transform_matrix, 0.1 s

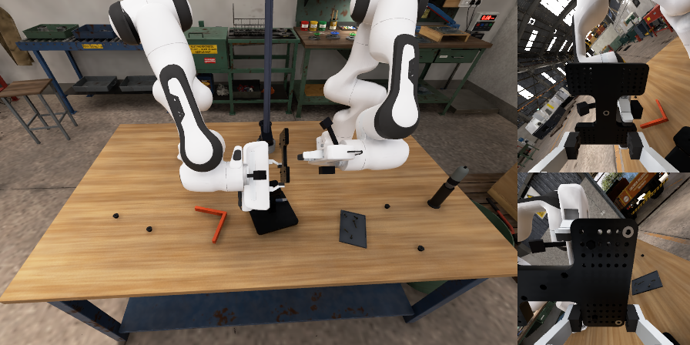R 499 -7 287, 0 100 -1, 71 -1 -70, 43. L 491 58 351, 0 -100 0, -71 0 -70, 51. Camera 991 -105 770, -72 5 -69, 6 100 1
right matrix: 0.704 0.710 0.000 0.499 0.006 -0.005 1.000 -0.007 0.710 -0.704 -0.008 0.287; gripper: 0.043
left matrix: -0.705 -0.709 -0.004 0.491 0.003 0.003 -1.000 0.058 0.709 -0.705 0.000 0.351; gripper: 0.051

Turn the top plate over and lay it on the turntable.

right matrix: 0.704 0.710 -0.001 0.499 0.005 -0.004 1.000 -0.007 0.710 -0.704 -0.007 0.287; gripper: 0.033
left matrix: -0.705 -0.709 -0.004 0.490 0.003 0.003 -1.000 0.046 0.709 -0.705 0.000 0.350
